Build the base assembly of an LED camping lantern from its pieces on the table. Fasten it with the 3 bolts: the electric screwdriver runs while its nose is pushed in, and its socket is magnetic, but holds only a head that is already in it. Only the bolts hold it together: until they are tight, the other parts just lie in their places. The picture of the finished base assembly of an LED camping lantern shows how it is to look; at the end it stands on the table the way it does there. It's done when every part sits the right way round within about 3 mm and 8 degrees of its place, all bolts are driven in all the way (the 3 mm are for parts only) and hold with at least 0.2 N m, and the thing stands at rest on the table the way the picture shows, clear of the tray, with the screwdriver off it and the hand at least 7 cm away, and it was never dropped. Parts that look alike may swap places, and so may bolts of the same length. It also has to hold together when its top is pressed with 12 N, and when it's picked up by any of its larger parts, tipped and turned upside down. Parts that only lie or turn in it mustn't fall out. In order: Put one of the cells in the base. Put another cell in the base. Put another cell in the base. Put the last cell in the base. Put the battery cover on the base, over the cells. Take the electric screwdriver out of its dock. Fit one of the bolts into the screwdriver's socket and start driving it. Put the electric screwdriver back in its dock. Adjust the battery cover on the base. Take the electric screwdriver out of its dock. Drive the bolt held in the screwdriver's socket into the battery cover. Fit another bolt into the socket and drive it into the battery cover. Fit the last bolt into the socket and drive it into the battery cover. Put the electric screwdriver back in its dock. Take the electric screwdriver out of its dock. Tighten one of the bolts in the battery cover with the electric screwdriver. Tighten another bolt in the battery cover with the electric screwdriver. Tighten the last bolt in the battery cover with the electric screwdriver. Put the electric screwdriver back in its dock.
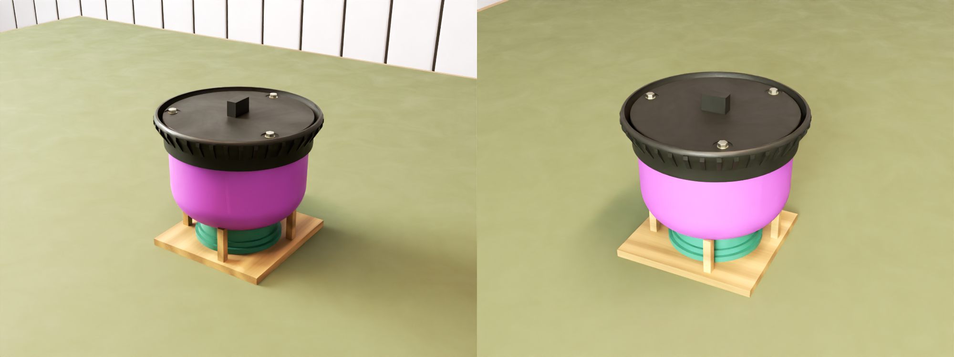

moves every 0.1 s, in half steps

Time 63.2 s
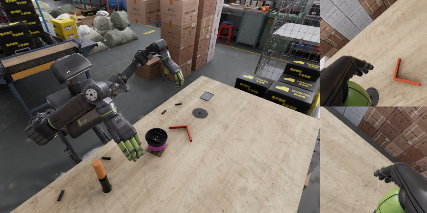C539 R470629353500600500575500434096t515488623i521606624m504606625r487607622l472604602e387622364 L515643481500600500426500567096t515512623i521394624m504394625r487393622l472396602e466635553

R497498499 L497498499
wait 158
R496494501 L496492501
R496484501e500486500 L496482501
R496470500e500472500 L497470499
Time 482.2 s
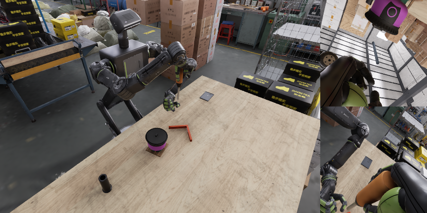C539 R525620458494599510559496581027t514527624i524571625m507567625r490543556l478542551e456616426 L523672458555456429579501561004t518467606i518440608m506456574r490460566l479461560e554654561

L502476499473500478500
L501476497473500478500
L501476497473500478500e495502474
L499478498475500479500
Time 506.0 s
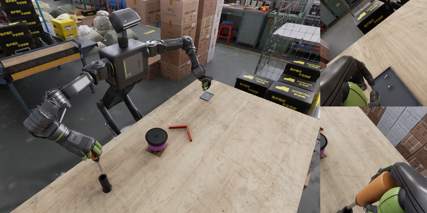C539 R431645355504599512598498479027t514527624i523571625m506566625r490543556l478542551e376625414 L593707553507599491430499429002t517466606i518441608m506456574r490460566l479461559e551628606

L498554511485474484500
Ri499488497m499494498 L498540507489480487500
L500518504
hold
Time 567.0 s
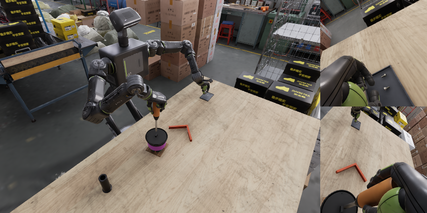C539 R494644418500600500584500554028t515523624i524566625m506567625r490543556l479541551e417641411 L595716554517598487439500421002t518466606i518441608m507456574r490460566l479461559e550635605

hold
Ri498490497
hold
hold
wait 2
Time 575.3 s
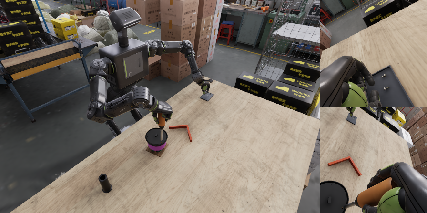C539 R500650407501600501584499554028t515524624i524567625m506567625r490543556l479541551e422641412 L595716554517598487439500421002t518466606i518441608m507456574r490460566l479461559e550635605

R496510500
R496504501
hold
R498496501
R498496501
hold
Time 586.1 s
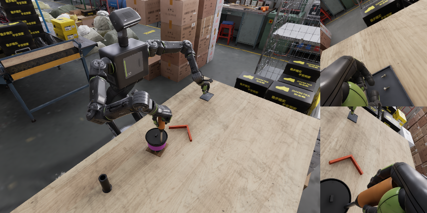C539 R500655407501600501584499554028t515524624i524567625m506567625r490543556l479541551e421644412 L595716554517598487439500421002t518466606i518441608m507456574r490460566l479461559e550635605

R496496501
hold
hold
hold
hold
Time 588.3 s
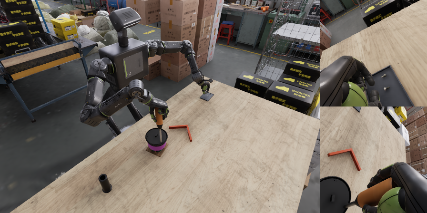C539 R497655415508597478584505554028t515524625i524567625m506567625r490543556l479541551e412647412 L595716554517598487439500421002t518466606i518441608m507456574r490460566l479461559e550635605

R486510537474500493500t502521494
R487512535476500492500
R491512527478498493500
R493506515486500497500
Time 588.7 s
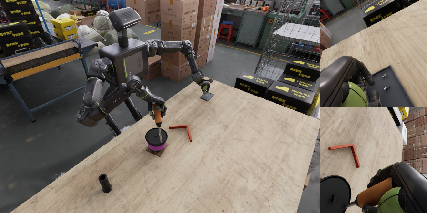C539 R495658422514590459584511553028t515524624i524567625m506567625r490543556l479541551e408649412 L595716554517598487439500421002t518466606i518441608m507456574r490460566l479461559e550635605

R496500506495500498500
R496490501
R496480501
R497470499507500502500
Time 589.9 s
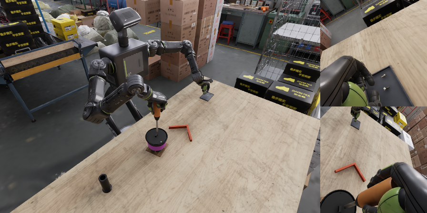C539 R494644418500600500584500555028t515524624i524567625m506567625r490543556l479541551e417642411 L595716554517598487439500421002t518466606i518441608m507456574r490460566l479461559e550635605

R497492497505500502500
hold
hold
hold
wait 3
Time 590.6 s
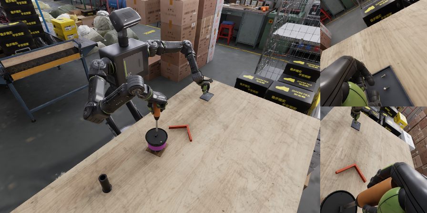C539 R494644418500600501584500555028t515524624i524567625m506567625r490543556l479541551e418641411 L595716554517598487439500421002t518466606i518441608m507456574r490460566l479461559e550635605

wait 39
Rt501521494
hold
hold
hold
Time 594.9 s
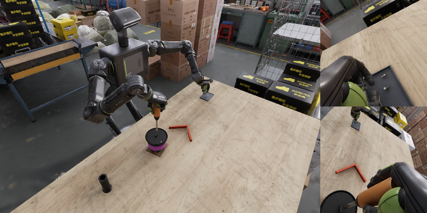C539 R494644418500600501584500555028t515524624i524567625m506567625r490543556l479541551e418641411 L595716554517598487439500421002t518466606i518441608m507456574r490460566l479461559e550635605

L501498497
L509502490
L515506484
Rt502521494 L515508484
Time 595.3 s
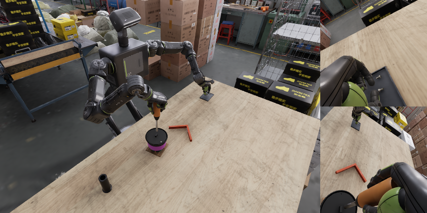C539 R494644418500600501584500555028t515524624i524567625m506567625r490543556l479541551e418641411 L597717552516598487439500421002t518466606i518441608m507456574r490460566l479461559e551636603

L512510487
L508512493
R496496501 L501510497
L498504501
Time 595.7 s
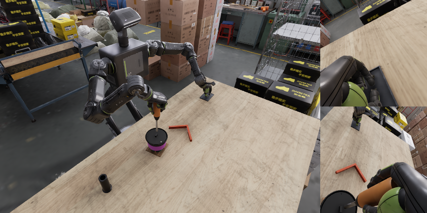C539 R494644418500600501584500555028t515524624i524567625m506567625r490543556l479541551e418642411 L599720550516598487439500421002t518466606i518441608m507456574r490460566l479461559e552638600

hold
hold
hold
Le492522507
hold
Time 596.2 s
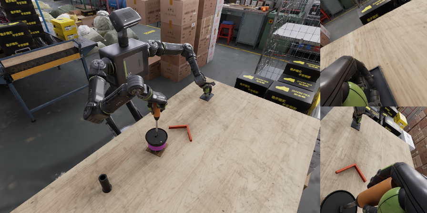C539 R494644418500600501584500555028t515524624i524567625m506567625r490543556l479541551e418642411 L599720550516598487439500421002t518466606i518441608m507456574r490460566l479461559e551640601

L497500503
hold
L498500501
L499500503
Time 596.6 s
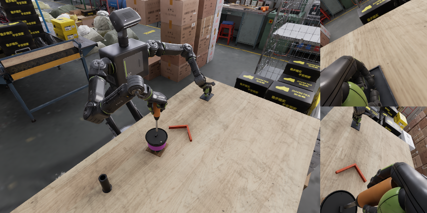C539 R494644418500600501584500555028t515524624i524567625m506567625r490543556l479541551e418642411 L599720550517598487439500421002t518466606i518441608m507456574r490460566l479461559e551641601

L499500503
L499500503
hold
L498500501
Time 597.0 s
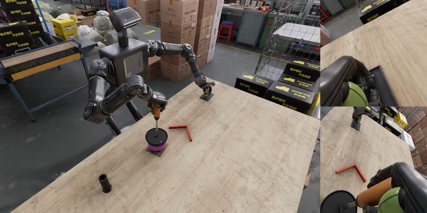C539 R494644418500600501584500555028t515524624i524567625m506567625r490543556l479541551e418642411 L599721551517598487439500421002t518466606i518441608m507456574r490460566l479461559e550641601

L498500501
Rt503521494 Lt500495500i501505500
L498500501
hold
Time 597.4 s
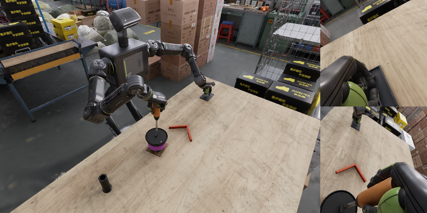C539 R494644418500600501584500555028t515524624i524567625m506567625r490543556l479541551e418642411 L599721551517598487439500421000t518462606i519445608m507456574r490460566l479461559e550641601

Rt502521494 Li500505500
hold
Lt500497500
Lt500500499i500500499
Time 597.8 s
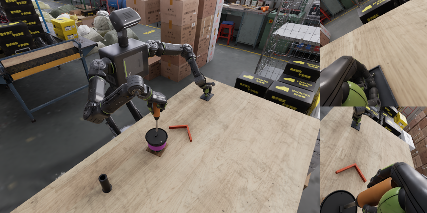C539 R494644418500600501584500555028t515524624i524567625m506567625r490543556l479541551e418642411 L599721551517598487439500421000t518461606i519448608m507456574r490460566l479461559e551641601

Lt500498498i500503498m500500499r500500499l500500499
Lt500498498i501504497m500500497r500500497l500500497
Li501504498
Lm500500497r500500497
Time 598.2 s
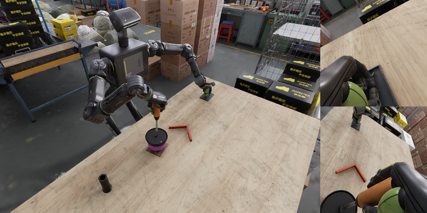C539 R494644418500600501584500555028t515524624i524567625m506567625r490543556l479541551e418642411 L599721551517598487439500421000t518461606i519448607m507456572r490460563l479461557e551641601

L498500501m500500497r500500497l501499498
Lm500500497l501499498
Lm500500497r500500497l500499498
Lm500500497l500500498
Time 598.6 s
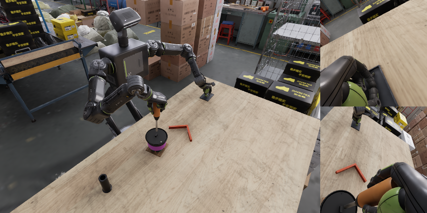C539 R494644418500600501584500555028t515524624i524567625m506567625r490543556l479541551e418642411 L599721551517598487439500421000t518461606i520448607m507456568r491460560l479460554e550641601

Lm500500497r499499498l500500498
Lm500500497l500499498
Lm500499498r500499499
Lr500499499
Lr500499499
Rt501521494
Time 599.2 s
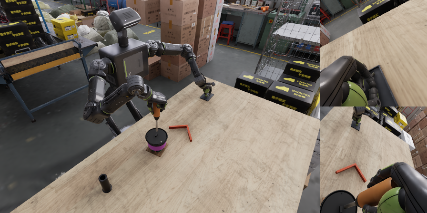C539 R494644418500600501584500555028t515524624i524567625m506567625r490543556l479541551e418642411 L599721551517598487439500421000t518461606i520448607m507455564r490458558l479459552e550641601

Le455594521
hold
Rt502521494 Lt501497499
hold
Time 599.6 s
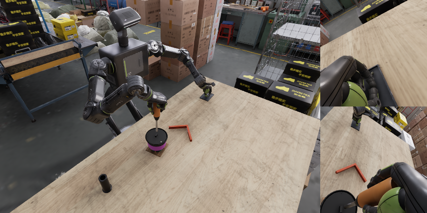C539 R494644418500600501584500555028t515524624i524567625m506567625r490543556l479541551e418641411 L599721550516598487439500421000t518461606i520449607m507455564r490458558l479459552e545652603

hold
L501500502500500500500
hold
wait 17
L498498501
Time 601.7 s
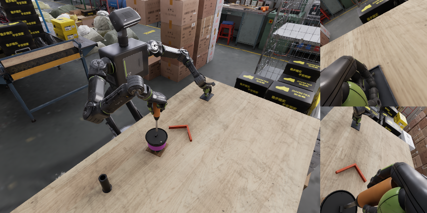C539 R494644418500600501584500555028t515524624i524567625m506567625r490543556l479541551e418641411 L599721551516598487439500421000t518461606i520449607m507455564r490458558l479459552e545653604

L498498501500502500500
L498494501501504502500
Rt503521494 L500490500501506502500
L502484499503508501500
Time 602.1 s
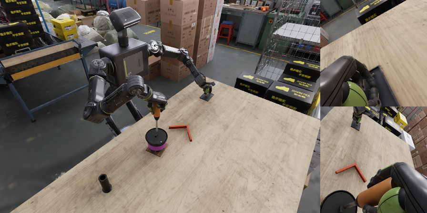C539 R494644418500600501584500555028t515524624i524567625m506567625r490543556l479541551e418641411 L599720551515598487437499423000t518461606i520448607m507455564r490458558l479459552e545652604

L500474500504512505500
Rt502521494 L497468497507518506500
L495460493507524508500
L496454491510528509500
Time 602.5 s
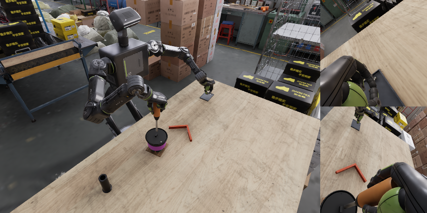C539 R494644418500600501584500555028t515524624i524567625m506567625r490543556l479541551e418641411 L599713550508599490425499433000t518461606i520448607m507455564r490458558l479459552e545649606

L494450485512530508500
L494452483514532508500
L491450482514534510500
L490446485514532508500
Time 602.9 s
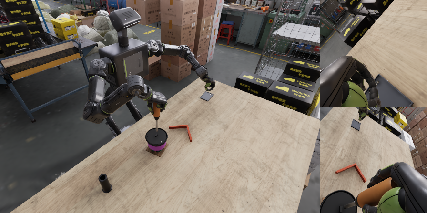C539 R494644418500600501584500555028t515524624i524567625m506567625r490543556l479541551e418641411 L597702546500600500411500454000t518461606i520448607m507455564r490458558l479459552e547645606

L490448485513532506500
L488452485515534505500
L485454484517534504500
L483454478515534505500
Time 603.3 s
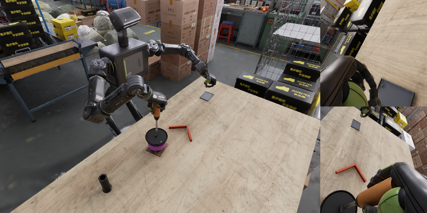C539 R494644418500600501584500555028t515524624i524567625m506567625r490543556l479541551e418641411 L595692543498599512403501477000t518461606i520448607m507455564r490458558l479459552e548642606

L482458470517532504500
L480462465516532503500
L477466462515534501500
Rt501521494 L474470460516534498500
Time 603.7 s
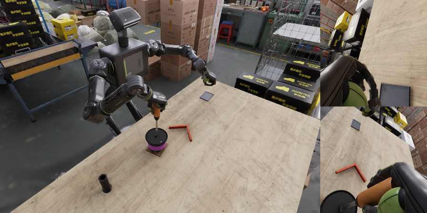C539 R494644418500600501584500555028t515524624i524567625m506567625r490543556l479541551e418641411 L591685536501597524400500503000t518461606i520448607m507455564r490458558l479459552e550642602

L474474459516532498500
L472478455516532498500
Rt502521494 L472480455516534496500e515498465
L471482457516534496500
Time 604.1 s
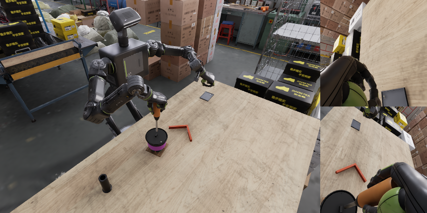C539 R494644418500600501584500555028t515524624i524567625m506567625r490543556l479541551e418642411 L586680527511593534404501527000t518461606i520448607m507455564r490458558l479459552e553642595

R496494501502500499500 L471484457515532494500t501497499
L469488456513532495500
R498496501 L468490454513534495500
L470490454514534493500
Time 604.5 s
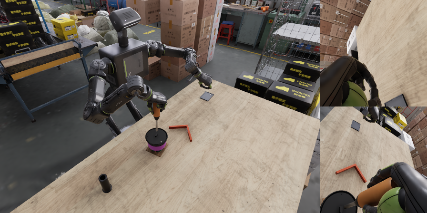C539 R494644418500600502584499555028t515524624i524567625m506567625r490543556l479541551e418642411 L580678517524588540414501551000t518461606i520448608m507455564r490458558l479459552e555643587

L469494456514534491500
L467496457511534489500
L465496458511534489500
L466496460511532489500
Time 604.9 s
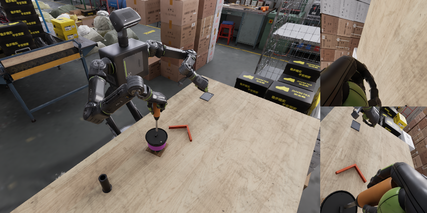C539 R494644418500600502584499555028t515524624i524567625m506567625r490543556l479541551e418642411 L573677507541582540429501571000t518461606i520448608m507455564r490458558l479459552e556644580

L467496459510534488500
L469498458510534488500e504496471
L471498457508532486500
L471498457508532486500
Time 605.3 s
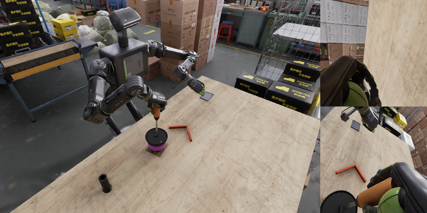C539 R494644417500600502584499555028t515524624i524567625m506567625r490543556l479541551e418642411 L568677498558574533449501586000t518461606i520448608m507455564r490458558l479459552e557644574

L469500458508534486500
L467502457505534485500
L467502459504534483500
L471500462504534483500
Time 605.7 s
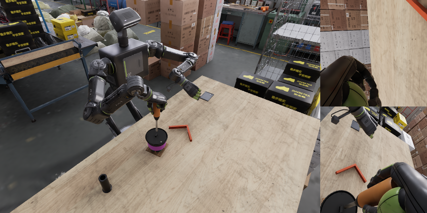C539 R494644417500600502584499555028t515524624i524567625m506567625r490543556l479541551e418642411 L562677488573565520473501596000t518461606i520448608m507455564r490458558l479459552e557645569

L471498464503534484500
L471500462501534485500
L471502462501532485500e500496489
L473504463501532485500
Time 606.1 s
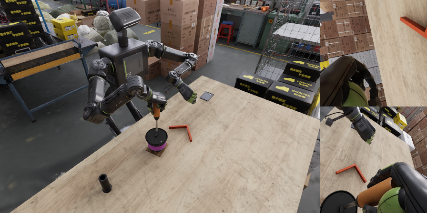C539 R494644417500600502584499555028t515524624i524567625m506567625r490543556l479541551e418642411 L556677478583556501497502600000t519461606i520448608m507455564r490458558l479459552e556645566

L474502465498534484500
L474504465498534484500
L473504463498534484500
L473506463496534484500
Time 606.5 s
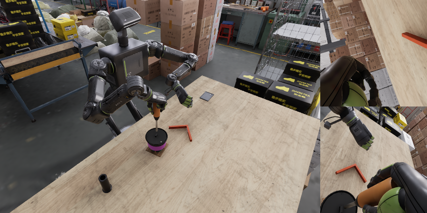C539 R494644417500600502584499555028t515524624i524567625m506567625r490543556l479541551e418641411 L551678470587546482520501598000t519461606i520448608m507455564r490458558l479459552e556646565

R513492512 L473508463494534485500
R533486524 L475508462494534485500
R555480537498498501500 L476508464493534486500
R570478549 L477510468493534486500e501502502
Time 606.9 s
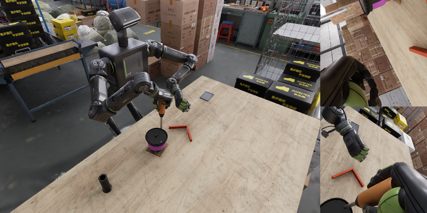C539 R502641423500600501583500555028t515524624i524567625m506567625r490543556l479541551e425640412 L545680459583534456546502589000t519461606i520448608m507455564r490458558l479459552e556648565

R577480557500496500500 L477512468491534486500
R579484558 L478510465491534486500
R582486559499498498500 L477512462489534487500
R583488561499498498500 L477516462489534489500
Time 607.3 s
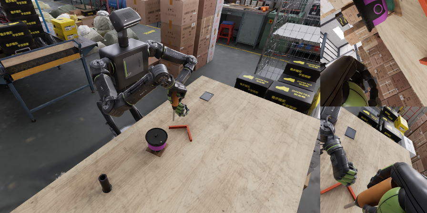C539 R520639435499600501582500557028t515524624i524567625m506567625r490543556l479541551e441636417 L540683450572522434567502574000t519461606i520448608m507455564r490458558l479459552e555650565

R581490557499498498500 L478518465489532489500
R575492553499498498500 L481518473488528492500
R559496542499498498500 L486514486494518496500
R540500528t503521494 L494506496
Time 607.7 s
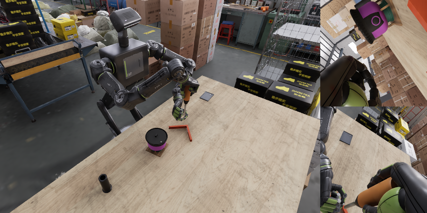C539 R536639445499600501581500558028t515524624i524567625m506567625r490543556l479541551e455632425 L537686445561515422579502562000t519461606i520448608m507455564r490458558l479459552e552657565

R520500514 L497498499499502498500
hold
Rt502521494
hold
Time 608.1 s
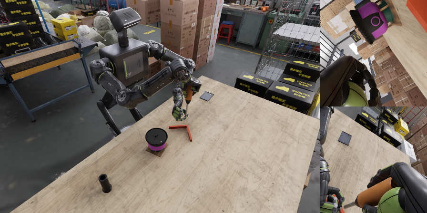C539 R538639446500600501581499558028t515524624i524567625m506567625r490543556l479541551e457631427 L536686445561514422579502561000t519461606i520448608m507455564r490458558l479459552e552657566

hold
hold
R496496501
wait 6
R496500501
R494504502500498500500
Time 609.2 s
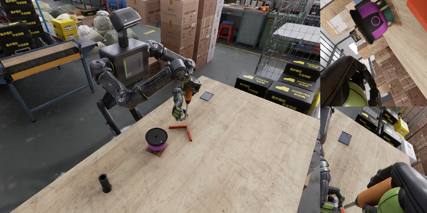C539 R537640446500600501581499558028t515524624i524567625m506567625r490543556l479541551e457632427 L537686445561514422579502561000t519461606i520448608m507455564r490458558l479459552e552657566

R494506502t501521494
R493508503
R493508503
R494506500
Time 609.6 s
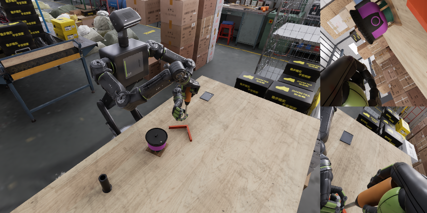C539 R537642446500600501581499559028t515524624i524567625m506567625r490543556l479541551e456634426 L537686445561514422579502561000t519461606i520448608m507455564r490458558l479459552e552657566

R494504500t502521494
R494504502 Lt500498499
R496506501 L498496501
R498506501
